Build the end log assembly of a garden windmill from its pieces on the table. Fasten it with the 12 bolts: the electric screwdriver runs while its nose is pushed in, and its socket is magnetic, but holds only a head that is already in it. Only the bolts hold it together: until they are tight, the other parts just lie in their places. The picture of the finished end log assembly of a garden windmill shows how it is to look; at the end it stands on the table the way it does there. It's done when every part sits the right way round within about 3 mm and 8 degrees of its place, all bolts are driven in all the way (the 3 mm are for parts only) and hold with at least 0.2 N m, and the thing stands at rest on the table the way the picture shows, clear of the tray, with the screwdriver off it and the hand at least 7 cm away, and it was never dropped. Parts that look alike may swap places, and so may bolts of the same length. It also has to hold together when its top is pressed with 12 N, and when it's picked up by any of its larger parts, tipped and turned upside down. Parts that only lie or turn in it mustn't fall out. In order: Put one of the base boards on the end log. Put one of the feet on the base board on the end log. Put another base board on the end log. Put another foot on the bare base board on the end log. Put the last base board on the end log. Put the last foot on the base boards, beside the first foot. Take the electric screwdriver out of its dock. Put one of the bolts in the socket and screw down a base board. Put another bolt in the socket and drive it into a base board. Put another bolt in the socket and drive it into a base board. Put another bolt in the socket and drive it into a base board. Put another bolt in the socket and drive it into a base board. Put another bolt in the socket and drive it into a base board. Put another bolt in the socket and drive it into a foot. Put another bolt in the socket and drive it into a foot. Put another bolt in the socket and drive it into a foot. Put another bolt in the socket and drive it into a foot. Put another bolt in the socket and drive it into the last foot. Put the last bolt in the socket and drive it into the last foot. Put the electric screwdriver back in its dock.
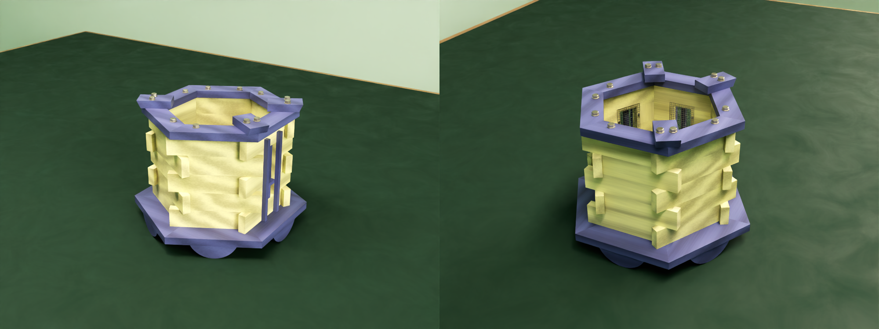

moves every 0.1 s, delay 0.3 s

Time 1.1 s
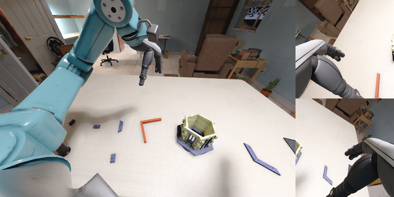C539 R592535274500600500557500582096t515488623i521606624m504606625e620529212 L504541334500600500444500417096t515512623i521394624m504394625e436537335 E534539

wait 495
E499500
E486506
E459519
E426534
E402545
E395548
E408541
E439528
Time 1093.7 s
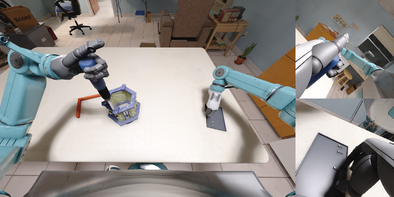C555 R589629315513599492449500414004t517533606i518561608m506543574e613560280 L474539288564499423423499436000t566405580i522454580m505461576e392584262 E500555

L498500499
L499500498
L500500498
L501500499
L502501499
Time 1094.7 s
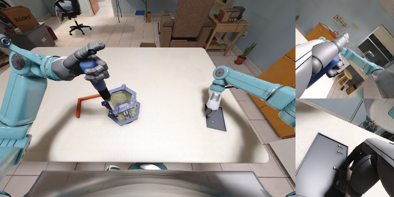C555 R589629315513599492449500414004t517533606i518561608m506543574e613560280 L474540288564499423423499436000t566405580i522454580m505461576e392585261 E500555

L498500499
hold
L501500499
hold
L501500499
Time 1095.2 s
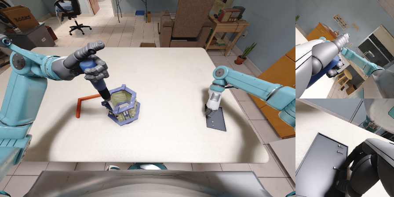C555 R589629315513599492449500414004t517533606i518561608m506543574e613560280 L473540288564499423423499436000t566405580i522454580m505461576e392585261 E500555

L500500499
hold
L500500500
hold
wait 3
Le506506500
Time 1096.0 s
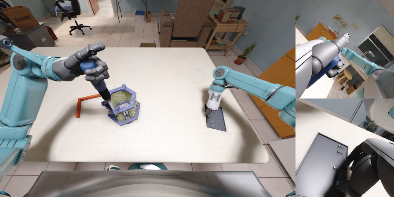C555 R589629315513599492449500414004t517533606i518561608m506543574e613560280 L473540288564499423423499436000t566405580i522454580m505461576e392585261 E500555

Le506506500
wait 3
L500500500i500500497m500499497
L500503500i500501496m500499496
L500505500i500501495m500499495
L500507500
Li500501493m500499492
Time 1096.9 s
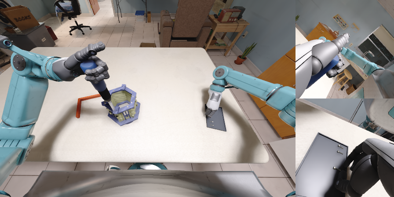C555 R589629315513599492449500414004t517533606i518561608m506543574e613560280 L473541288564499423423499436000t566405580i522454580m505461576e393586261 E500555

L500504501
L500505501
Li501501493m500499492
L500505501
L500506501
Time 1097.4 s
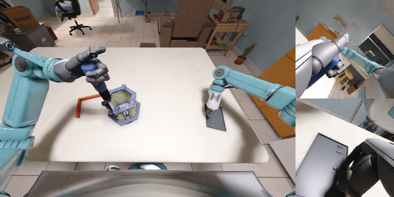C555 R589629316513599492449500414004t517533606i518561608m506543574e613561280 L473542288564500423423499436000t566405580i522456579m505462574e393587260 E500555

hold
Li500501493m500499492
hold
L500506501
hold
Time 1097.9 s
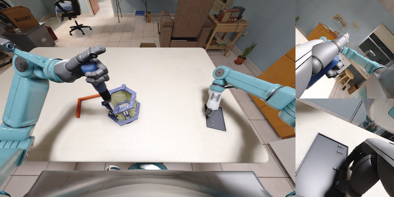C555 R589629316513599492449500414004t517533606i518561608m506543574e613561281 L473542288564501423423500436000t567406580i522456579m505462574e393587261 E500555

hold
hold
hold
L500506501
hold
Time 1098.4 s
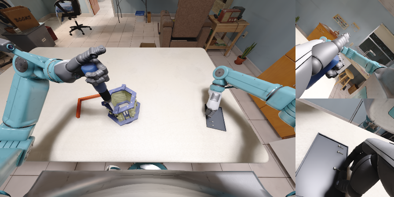C555 R589629316513599492449500414004t517533606i518561608m506543574e613561281 L473543288564501423423500436000t567406580i522457578m505462574e393587260 E500555

hold
hold
hold
L500506501
hold
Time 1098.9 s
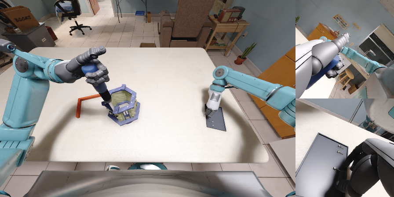C555 R589629316513599492449500414004t517533606i518561608m506543574e613561281 L473543288564501423423500436000t567406580i522457578m505462574e393587260 E500555

hold
L499506502
hold
L500506501
L500506501
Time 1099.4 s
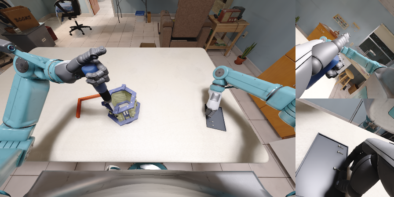C555 R589629316513599492449500414004t517533606i518561608m506543574e613561281 L473543288564501423423500436000t567406580i522457578m505462573e393587260 E500555

hold
hold
L500506501
hold
L500506501
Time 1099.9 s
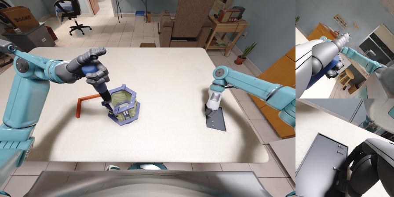C555 R589629316513599492449500414004t517533606i518561608m506543574e613561281 L473543288564501423423500436000t567406580i522457578m505462573e393587260 E500555

hold
hold
L500506501
hold
L500506501
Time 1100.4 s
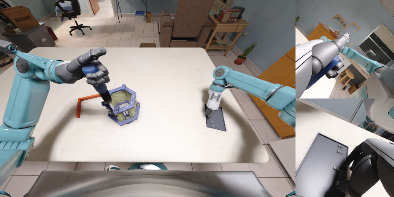C555 R589629316513599492449500414004t517533606i518561608m506543574e613561280 L473543288564501423423500436000t567406580i522457578m505462573e393587260 E500555

hold
hold
L499506501
L499507501
hold
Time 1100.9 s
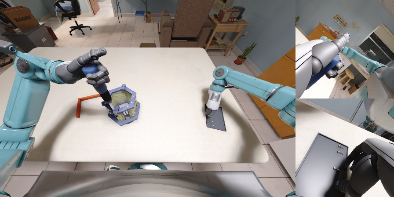C555 R589629316513599492449500414004t517533606i518561608m506543574e613561280 L473544288564501423423500436000t567406580i522457578m505463573e393587260 E500555

L500506502
hold
L500506501
hold
hold
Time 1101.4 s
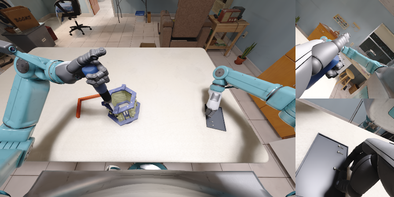C555 R589629316513599492449500414004t517533606i518561608m506543574e613561281 L473544288564502423423500436000t567406580i522457578m505463574e393587260 E500555

hold
L500507501
hold
hold
hold
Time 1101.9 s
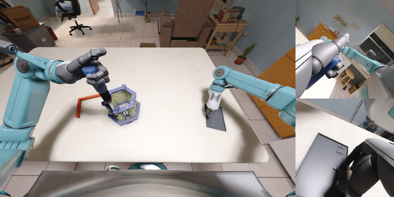C555 R589629316513599492449500414004t517533606i518561608m506543574e613561281 L473544288564502423423500436000t567406580i522457578m505463573e393587260 E500555

hold
hold
Le505508495
L500507502496500499500i500500494m500499494
L500507501i500496498m500494501
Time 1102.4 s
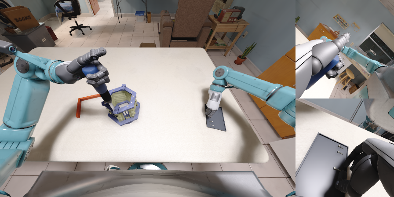C555 R589629316513599492449500414004t517533606i518561608m506543574e613561281 L473544288564502423423500436000t567406580i522457578m505463573e393587260 E500555

L499507500i500493501m500488507
Li501491502m500485508
L500506500i501492500m500486506
Lt497498500i501492498m500489503
Li500499499m500498500
